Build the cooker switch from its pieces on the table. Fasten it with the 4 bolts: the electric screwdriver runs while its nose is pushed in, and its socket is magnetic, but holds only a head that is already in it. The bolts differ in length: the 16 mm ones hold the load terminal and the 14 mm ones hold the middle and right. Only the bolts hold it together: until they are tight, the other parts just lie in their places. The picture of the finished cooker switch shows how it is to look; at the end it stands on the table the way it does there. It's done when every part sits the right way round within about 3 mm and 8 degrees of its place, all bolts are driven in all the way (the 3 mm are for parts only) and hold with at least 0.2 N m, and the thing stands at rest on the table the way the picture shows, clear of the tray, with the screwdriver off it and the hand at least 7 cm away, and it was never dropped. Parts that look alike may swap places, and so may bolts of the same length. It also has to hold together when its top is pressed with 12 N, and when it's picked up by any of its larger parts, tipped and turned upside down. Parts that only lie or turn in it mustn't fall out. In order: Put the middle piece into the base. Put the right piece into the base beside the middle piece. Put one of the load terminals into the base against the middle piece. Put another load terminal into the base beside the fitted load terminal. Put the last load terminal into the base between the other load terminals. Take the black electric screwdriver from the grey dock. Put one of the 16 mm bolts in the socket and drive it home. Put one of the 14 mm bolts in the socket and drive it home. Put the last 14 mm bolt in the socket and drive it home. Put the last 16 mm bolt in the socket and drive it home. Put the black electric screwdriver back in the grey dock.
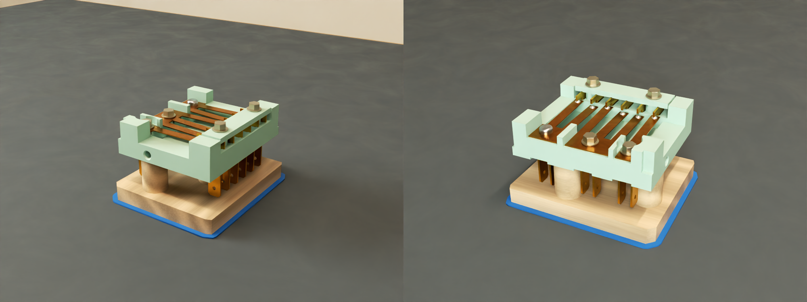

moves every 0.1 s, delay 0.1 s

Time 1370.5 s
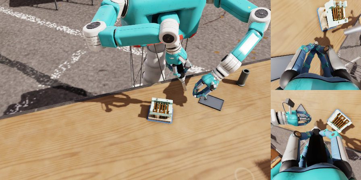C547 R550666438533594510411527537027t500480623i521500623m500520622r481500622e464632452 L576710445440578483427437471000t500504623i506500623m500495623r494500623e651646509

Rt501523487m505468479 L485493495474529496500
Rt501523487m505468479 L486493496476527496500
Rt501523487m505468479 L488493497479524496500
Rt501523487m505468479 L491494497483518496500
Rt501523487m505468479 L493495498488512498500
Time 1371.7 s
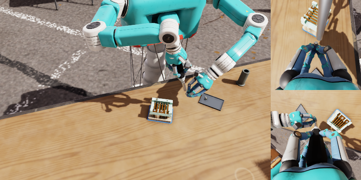C547 R550666438533594510411527537027t500480623i521500623m500520622r481500622e464632452 L567707442436574479427450547000t500504623i506500623m500495623r494500623e647652507

Rt501523487m505468479
Rt501523487m505468479
Rt501523487m505468479
Rt501523487m505468479
Rt501523487m505468479
Rt501523487m505468479
Rt501523487m505468479
Rt501523487m505468479
Rt501523487m505468479
Rt501523487m505468479
Rt501523487m505468479
Rt501523487m505468479
Rt501523487m505468479
Rt501523487m505468479
Rt501523487m505468479
Rt501523487m505468479
Rt501523487m505468478
Rt501523487m505468478
Rt501523487m505468478
Rt501523487m505468479
Rt501523487m505468479
Rt501523487m505468478
Rt501523487m505468478
Rt501523487m505468478
Rt501523487m505468478
Rt501523487m505468478
Rt501523487m505468478
Rt501523487m505468478
Rt501523487m505468478r530501480
Rt501523487m505468478r530501480
Rt501523487i466501477m505468478r530501480
Rt501523487i466501477m505468478r530501480
Rt501523487i466501477m505468478r530501480
Rt501523487i466501477m505468478r530501480
Rt501522487i466501477m505468478r530501480
Rt501522487i466501477m505468478r530501480
Rt501523487i466501477m505468478r530501480
Rt501523487i466501477m505468478r530501480
Rt501523487i466501477m505468478r530501480
Rt501522487i466501477m505468478r530501480
Rt501522487i466501477m505468478r530501480
Rt501522487i466501477m505468478r530501480
Rt501523487i466501477m505468478r530501480
Rt501523487i466501477m505468478r530501480
Rt501522487i466501477m505468478r530501480
Rt501522487i466501477m505468478r530501480
Rt501522487i466501477m505468478r530501480
Rt501522487i466501477m505468478r530501480
Rt501522487i466501477m505468478r530501480
R500498501t501522487i466501477m505468478r530501480
R501501500t501522487i466501477m505468478r530501480
R502504499t501522487i466501477m505468478r530501480
R503506498t501522487i466501477m505468478r530501480
R503505499t501522487i466501477m505468478r530501480
R502503501t501522487i466501477m505468478r530501480 L500497501
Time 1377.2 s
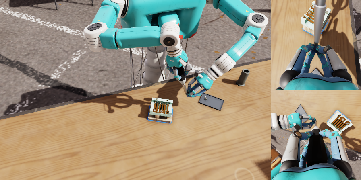C547 R551668437533594510411528537027t500480623i521500623m500520622r481500622e465633452 L567707442436574479427450547000t500504623i506500623m500495623r494500623e647652507

R501500502t501522487i466501477m505468478r530501480
R500499502t501522487i466501477m505468478r530501480
R500499501t501522487i466501477m505468478r530501480
R500500501t501522487i466501477m505468478r530501480
R500499501496491499500t501522487i466501477m505468478r530501480
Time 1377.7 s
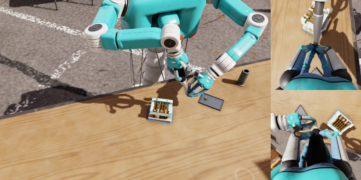C547 R552670437533594510411528537027t500480623i521500623m500520622r481500622e466634452 L567707442436574479427450547000t500504623i506500623m500495623r494500623e648652508

R499498501491477498500t501522487i466501477m505468478r530501480 L499498501
R499498501489468497500t501522487i466501477m505468478r530501480
R499497501488466496500t501522488i466501477m505468479r530501481 Lt500476481r533500471
R499497501488466496500t501522487i466501477m505468478r530501480
R499497501488465496500t501522487i466501476m505468478r530501480
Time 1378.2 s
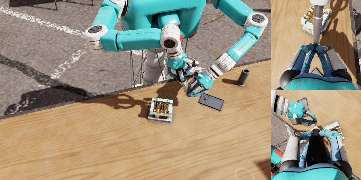C547 R551670437534594510407535487027t500480623i521500623m500520622r481500622e466636451 L567706442436574479427450547000t500505623i506500623m500495623r494500623e647652507

R499497501488465496500t501522487i466501476m505468478r530501480
R499497501488466496500t501522487i466501477m505468478r530501480
R499497501494484498500t501522487i466501477m505468478r530501480
R500497501504511501500t501522488i466501477m505468479r530501481
R500496501510529503500t501522487i466501476m505468478r530501480
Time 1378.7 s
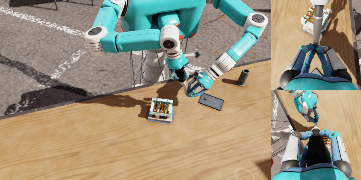C547 R551670437534593510425534443027t500480623i521500623m500520622r481500622e466638451 L567706442436574479427450547000t500504623i506500623m500495623r494500623e647652508

R500496501511534504500t501522487i466501476m505468478r530501480
R500496501512535504500t501522487i466501476m505468478r530501480
R500496502512535504500t501522487i466501476m505468478r530501480
R499496502512535504500t501522488i466501477m505468479r530501481
R499496501512534504500t501522487i466501477m505468478r530501480
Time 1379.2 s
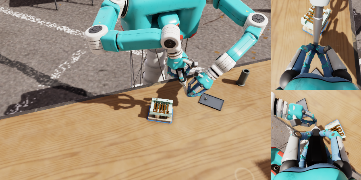C547 R552670437533594510406533506027t500480623i521500623m500520622r481500622e466636451 L567706442436574479427450547000t500504623i506500623m500495623r494500623e648652508

R499496501509526503500t501522487i466501477m505468478r530501480
Rt501522487i466501476m505468478r530501480
Rt501522487i466501477m505468478r530501480
Rt501522487i466501477m505468478r530501480
Rt501522487i466501477m505468478r530501480
Rt501522487i466501476m505468478r530501480
Rt501522487i466501476m505468478r530501480
Rt501522487i466501477m505468478r530501480
Rt501522487i466501477m505468478r530501480
Rt501522487i466501477m505468478r530501480
Rt501522487i466501476m505468478r530501480 L500500501t500476482i467500471r532500472
Rt501522487i466501476m505468478r530501480 Lt500484488i476500481m500523482r524500481
Rt501522487i466501477m505468478r530501480 Lt500500496i494500494m500504495r505500494
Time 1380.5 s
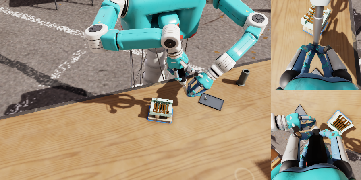C547 R552670437533594510411527537027t500480623i521500623m500520622r481500622e466635452 L567706442436574479428450547000t500504623i506500623m500495623r494500623e647652507

Rt501522487i466501477m505468478r530501480 Lt500512500i509500499m500489500r491500499
Rt501522487i466501477m505468478r530501480 Lt500512500i510500500m500488500r490500500
R500497501500501500500t501522487i466501477m505468478r530501480 Li509500501
Rt501522487i466501477m505468478r530501480 Lt500504501m500494501
Rt501522487i466501477m505468478r530501480 Lm500497501
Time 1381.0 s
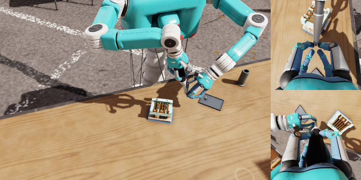C547 R552670437533594509411527537027t500480623i521500623m500520622r481500622e466635452 L567707442436574479427450547019t500516623i515500623m500485622r485500623e647652508

Rt501522487i466501477m505468478r530501480
Rt501522487i466501477m505468478r530501480 L502497502
Rt501522487i466501477m505468478r530501480 L505496502
Rt501522487i466501477m505468478r530501480 L509499503
Rt501522487i466501477m505468478r530501480 L512503505
Rt501522487i466501477m505468478r530501480 L513508506
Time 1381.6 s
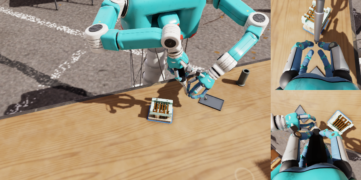C547 R552670437533594509411527537027t500480623i521500623m500520622r481500622e466635452 L570706443436574479427450547021t500517623i517500623m500483623r483500623e649652509

Rt501522487i466501477m505468478r530501480 L512510505
Rt501522487i466501477m505468478r530501480 L509510504
Rt501522487i466501477m505468478r530501480 L506507503
Rt501522487i466501477m505468478r530501480
Rt501522487i466501477m505468478r530501480 L500500501
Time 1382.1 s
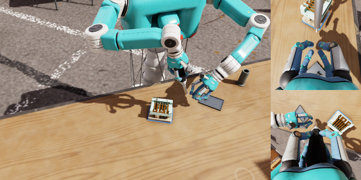C547 R552670437533594509411527537027t500480623i521500623m500520622r481500622e466635452 L575711445436574479427450547021t500517623i517500623m500483623r483500623e653655512

Rt501522487i466501477m505468478r530501480
Rt501522487i466501477m505468478r530501480
Rt501522487i466501477m505468478r530501480 L500498501
Rt501522487i466501477m505468478r530501480
Rt501522487i466501477m505468478r530501480
Rt501522487i466501477m505468478r530501480
Rt501522487i466501477m505468478r530501480
Rt501522487i466501477m505468478r530501480
Rt501522487i466501477m505468478r530501480
Rt501522487i466501477m505468478r530501480
Rt501522487i466501477m505468478r530501480
Rt501522487i466501477m505468478r530501480
Rt501522487i466501477m505468478r530501480
Rt501522487i466501477m505468478r530501480
Rt501522487i466501477m505468478r530501480
Rt501522487i466501477m505468478r530501480
Rt501522487i466501477m505468478r530501480
Rt501522487i466501477m505468478r530501480
Rt501522487i466501477m505468478r530501480
Rt501522487i466501477m505468478r530501480
Rt501522487i466501477m505468478r530501480
Rt501522487i466501477m505468478r530501480
Rt501522487i466501477m505468478r530501480
Rt501522487i466501477m505468478r530501480
Rt501522488i466501477m505468479r530501481
Rt501522488i466501477m505468479r530501481
Rt501522488i466501477m505468479r530501481
Rt501522487i466501476m505468478r530501480
Rt501522487i466501476m505468478r530501480
Rt501522487i466501477m505468478r530501480
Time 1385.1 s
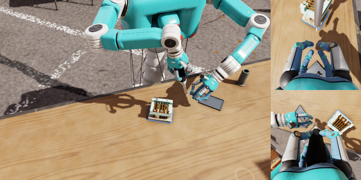C547 R552670437533594509411527537027t500480623i521500623m500520622r481500623e466635452 L575712445436574479427450547021t500517623i517500623m500483623r483500623e653655512

Rt501522487i466501477m505468478r530502480
Rt501522487i466501477m505468478r530502480
Rt501522488i466501477m505468479r530502481
Rt501522488i466501477m505468479r530502481
Rt501522487i466501476m505468478r530502480
Rt501522487i466501476m505468478r530502480
Rt501522487i466501477m505468478r530502480
Rt501522487i466501477m505468478r530502480
Rt501522487i466501477m505468478r530502480
Rt501522488i466501477m505468479r530502481
Rt501522488i466501477m505468479r530502481
Rt501522487i466501476m505468478r530502480
Rt501522487i466501476m505468478r530502480
Rt501522487i466501477m505468479r530502480
Rt501522487i466502477m505468478r530502480
Rt501522487i466502477m505468478r530502480
Rt501522488i466502477m505468479r530502481
Rt501522488i466502477m505468479r530502481
Rt501522487i466502476m505468478r530502480
R499497501t501522487i466502476m505468478r530502480
R497497498499500502500t501522487i466502477m505468479r530502480 L496498500499501502500
R494497493498500505500t501522487i466502477m505468478r530502480 L490498498499502505500
R489497487497500510500t501522487i466502477m505468478r530502480 L481498495499504510500
R485497481496499514500t501522487i466502477m505468479r530502480 L473497492498505514500
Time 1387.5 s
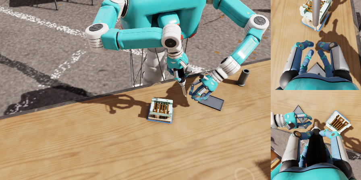C547 R550670436529595508410525537027t500480623i521500623m500520622r481500622e467634452 L573712444433571480430448549021t500517623i517500623m500483623r483500623e652657512

R484498478495500515500t501522487i466502477m505468479r530502480 L470497490497506516500
R485500478494500515500t501522487i466502477m505468479r530502480 L469497490497506517500
R487504483496500512500t501522487i466502476m505468478r530502480 L475498493498505514500
R491506490497500508500t501522487i466502476m505468478r530502480 L483497497498503509500
R495506496498500504500t501522487i466502476m505468478r530502480 L491497499
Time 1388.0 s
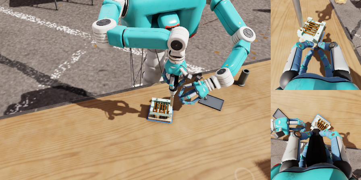C547 R543671425506600500407505535027t500480623i521500623m500520622r481500622e474629452 L559711439415551485451434557021t500517623i517500623m500483623r483500623e639673509

R499504500t501522487i466502477m505468479r530502480 L497498500499500502500
Rt501522487i466502477m505468479r530502480
R500499501t501522487i466502477m505468479r530502480 L500499501500500500500
Rt501522487i466502476m505468478r530502480
Rt501522487i466502476m505468478r530502480
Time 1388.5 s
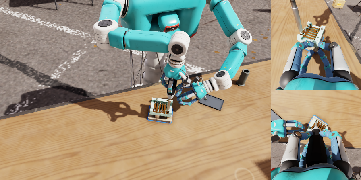C547 R541675423501600499407501535027t500480623i521500623m500520622r481500622e474630451 L556710438412545486456432559021t500517623i517500623m500483623r483500623e637675509

Rt501522487i466502477m505468479r530502480
Rt501522487i466502477m505468479r530502480
Rt501522487i466502477m505468479r530502480
Rt501522487i466502476m505468478r530502480
Rt501522487i466502476m505468478r530502480
Rt501522487i466502477m505468479r530502480
Rt501522487i466502477m505468479r530502480
Rt501522487i466502477m505468479r530502480
Rt501522487i466502476m505468478r530502480
Rt501522487i466502476m505468478r530502480
Rt501522487i466502477m505468479r530502480
Rt501522487i466502477m505468479r530502480
Rt501522487i466502477m505468479r530502480
Rt501522487i466502477m505468479r530502480
Rt501522487i466502477m505468479r530502480
Rt501522487i466502477m505468479r530502480
Rt501522487i466502477m505468479r530502480
Rt501522487i466502477m505468479r530502480
Rt501522487i466502477m505468479r530502480
Rt501522487i466502477m505468479r530502480
Rt501522487i466502477m505468479r530502480
Rt501522487i466502477m505468479r530502480
Rt501522487i466502477m505468479r530502480
Rt501522487i466502477m505468479r530502480
Rt501522487i466502477m505468479r530502480
Rt501522487i466502477m505468479r530502480
Rt501522487i466502477m505468479r530502480
Rt501522487i466502477m505468479r530502480
Rt501522487i466502477m505468479r530502480
Rt501522487i466502477m505468479r530502480
Rt501522487i466502477m505468479r530502480
Rt501522487i466502477m505468479r530502480
Rt501522487i466502477m505468479r530502480
Rt501522487i466502477m505468479r530502480
Rt501522487i466502476m505468479r530502480
Rt501522487i466502476m505468479r530502480
Rt501522487i466502477m505468479r530502480
Rt501522487i466502477m505468479r530502480
Rt501522487i466502477m505468479r530502480
Rt501522487i466502477m505468479r530502480
Rt501522487i466502477m505468479r530502480
Rt501522487i466502476m505468479r530502480
Rt501522487i466502476m505468479r530502480
Rt501522487i466502477m505468479r530502480
Rt501522487i466502477m505468479r530502480
Rt501522487i466502477m505468479r530502480
Rt501522487i466502477m505468479r530502480
Rt501522487i466502476m505468479r530502480
Rt501522487i466502476m505468479r530502480
Rt501522487i466502477m505468479r530502480
Rt501522487i466502477m505468479r530502480
Rt501522487i466502477m505468479r530502480
Rt501522487i466502477m505468479r530502480
Rt501522487i466502476m505468479r530502480
Rt501522487i466502476m505468479r530502480
Rt501522487i466502477m505468479r530502480
Rt501522487i466502477m505468479r530502480
Rt501522487i466502477m505468479r530502480
Rt501522487i466502477m505468479r530502480
Rt501522487i466502477m505468479r530502480
Rt501522487i466502477m505468479r530502480
Rt501522487i466502477m505468479r530502480
Rt501522487i466502477m505468479r530502480
Rt501522487i466502477m505468479r530502480
Rt501522487i466502477m505468479r530502480
R500499501t501522487i466502477m505468479r530502480
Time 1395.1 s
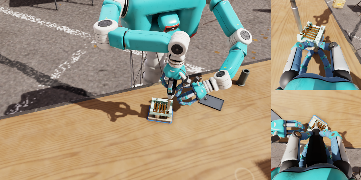C547 R541675423501600499407501535027t500480623i521500623m500520622r481500622e474630451 L556710438412545486456432559021t500517623i517500623m500483623r483500623e637674509

R500502501t501522487i466502477m505468479r530502480
R500503501t501522487i466502477m505468479r530502480
R500501501t501522487i466502477m505468479r530502480 L500498501
R500501501t501522487i466502477m505468479r530502480
R500501501t501522487i466502477m505468479r530502480
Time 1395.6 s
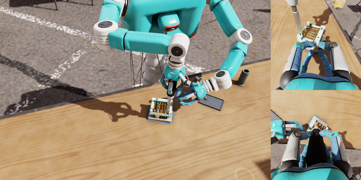C547 R541677422501600499407501536027t500480623i521500623m500520622r481500622e474631451 L556710438412545486456432559021t500517623i517500623m500483623r483500623e637674509

R499500501t501523487i466502477m505468479r530502480
Rt501522487i466502477m505468479r530502480
Rt501522487i466502476m505468479r530502480
Rt501522487i466502476m505468479r530502480
Rt501523487i466502477m505468479r530502480
Rt501523487i466502477m505468479r530502480
Rt501522487i466502477m505468479r530502480
Rt501522487i466502477m505468479r530502480
R500500501t501522487i466502477m505468479r530502480
R500503501t501523487i466502476m505468479r530502480
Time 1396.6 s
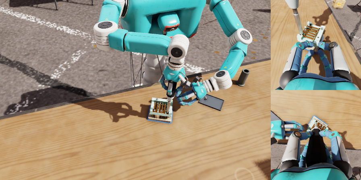C547 R541678422501600499407501536027t500480623i521500623m500520622r481500622e474631451 L556710438412545486456432559021t500517623i517500623m500483623r483500623e637674509

R500504502t501523487i466502476m505468479r530502480
R500503502t501522487i466502477m505468479r530502480
R499505501t501522487i466502478m505468479r530502480
Rt501522487i467502478m505468479r530502480
Rt501522487i467502478m505468479r530502480
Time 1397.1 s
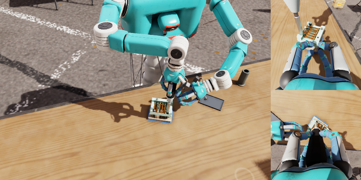C547 R541680423501600498407501536027t500480623i521500623m500520622r481500622e474632451 L556710438412545486456432559021t500517623i517500623m500483623r483500623e637674509

Rt501522487i466502478m505468479r530502480
Rt501522487i466502477m505468479r530502480
Rt501522487i466502478m505468479r530502480
Rt501522487i467502478m505468479r531502480
R500503501t501522487i467502478m505468479r531502480
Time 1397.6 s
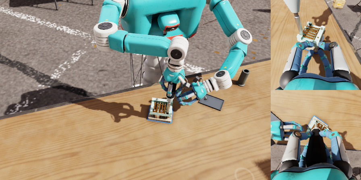C547 R541680423501600499407501535027t500480623i521500623m500520622r481500622e474632451 L556710438412545486456432559021t500517623i517500623m500483623r483500623e637674509

Rt501522487i466502478m505468479r531502480
R500503501t501522487i466502478m505468479r530502480 Lt500499500i499500500
R499503501t501522487i466502478m505468479r530502480 L503499501504499498500m500501500
R499503501t501522487i467502478m505468479r531502480 L506499502509498496500
R499503500t501522487i467502478m505468479r531502480 L511498503516496493500
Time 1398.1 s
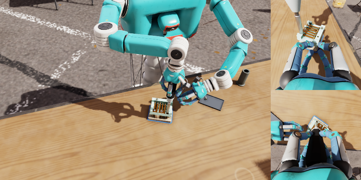C547 R541680423501600498407501535027t500480623i521500623m500520622r481500622e474633451 L557710439413548487454431555020t500516623i516500623m500483623r483500623e637674509

R500504500t501522487i467502478m505468479r531502480 L516499505524494489500
Rt501522487i466502478m505468479r531502480 L522499507529491485500
R499503501t501522487i466502478m505468479r530502480 L526500508532488482500
R499503501t501522487i467502478m505468479r531502480 L528500508533486479500
Rt501522487i467502478m505468480r531502480 L528499508531484477500
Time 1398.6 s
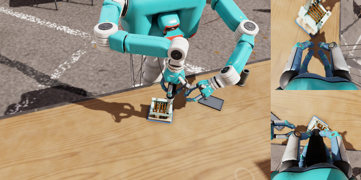C547 R541681423501600499407501535027t500480623i521500623m500520622r481500622e474633451 L568711442429571504430429509019t500516623i516500623m500484623r483500623e638660504

R499504501t501522487i467502478m505468480r531502480 L527498508529482476500
Rt501522487i466502478m505468479r531502480 L526498508527480475500
Rt501522487i466502478m505468479r531502480 L525499508524479473500
Rt501522487i466502478m505468479r531502480 L525500508521479471500
Rt501522487i467502478m505468480r531502480 L524500509518479471500
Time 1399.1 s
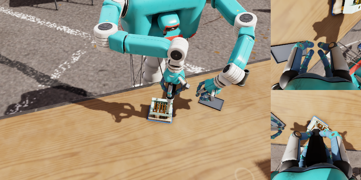C547 R541681423501600498407501535027t500480623i521500623m500520622r481500622e474633451 L584712447463589526415478453019t500516623i516500623m500484623r483500623e631647499

R499504501t501522487i467502478m505468480r531502480 L523500509515480472500
Rt501522487i467502478m505468480r531502480 L519502509511483476500
Rt501522487i467502478m505468479r531502480 L514504508508487481500
Rt501522487i467502478m505468479r531502480 L509505506505492488500
Rt501522487i467502478m505468480r531502480 L504505504502496494500
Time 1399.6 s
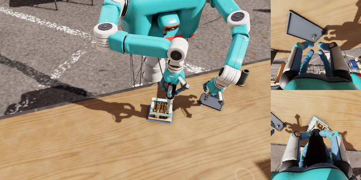C547 R541681423501600498407501535027t500480623i521500623m500520622r481500622e474633451 L595714452493591540435526428019t500516623i516500623m500484623r483500623e622644496

R500504501t501522487i466502478m505468480r531502480
R500504501t501522487i466502478m505468480r531502480 L500500501500500499500
Rt501522487i466502478m505468480r531502480 L500499501
Rt501522487i466502478m505468480r531502480
R499504501t501522487i466502478m505468480r531502480
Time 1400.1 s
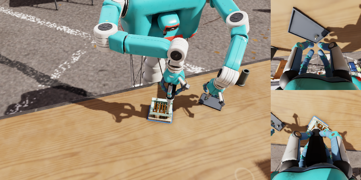C547 R541682423501600498406501535027t500480623i521500623m500520622r481500622e474633451 L596715453495591541438529427019t500516623i516500623m500484623r483500623e621644496

Rt501522487i466502478m505468480r531502480
Rt501522487i466502478m505468480r531502480
Rt501522487i466502478m505468480r531502480
Rt501522487i466502478m505468480r531502480
Rt501522487i466502478m505468480r531502480
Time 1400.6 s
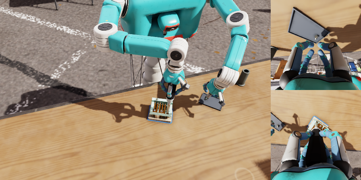C547 R541682423501600498407502535027t500480623i521500623m500520622r481500622e474633451 L596715453495591541438529427019t500516623i516500623m500484623r483500623e621644496

Rt501522487i466502478m505468480r531502480
Rt501522487i466502478m505468480r531502480
Rt501522487i466502478m505468480r531502480
Rt501522487i466502478m505468480r531502480
Rt501522487i466502478m505468480r531502480
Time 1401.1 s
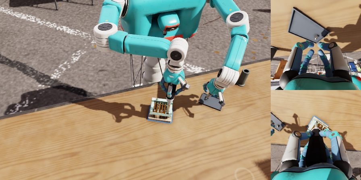C547 R541682423501600498407502535027t500480623i521500623m500520622r481500622e474633451 L596715453495591541438529427019t500516623i516500623m500484623r483500623e621644496

Rt501522487i466502478m505468480r531502480
Rt501522487i466502478m505468480r531502480
Rt501522487i466502478m505468480r531502480
Rt501522487i466502478m505468480r531502480
Rt501522487i466502478m505468480r531502480
R500503501t501522487i466502478m505468480r531502480
R500501501t501522487i466502478m505468480r531502480
R500499501t501522487i466502478m505468480r531502480
R499498501t501522487i466502478m505468480r531502480
R499498501t501523487i466502478m505468480r531502480
R500496501t501523487i466502478m505468480r531502480
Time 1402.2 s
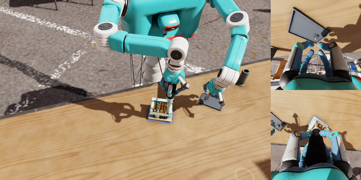C547 R541681423501600499407501535027t500480623i521500623m500520622r481500622e474633451 L596715453495591541438529427019t500516623i516500623m500484623r483500623e621644496

R500494501t501523487i466502478m505468480r531502480
R500492501t501523487i466502477m505468479r531502479
R500491501t501523487i465502476m505468479r531502479
Rt501523487i465502476m505468479r531502479
R500495501t501523487i466502477m505468479r531502480
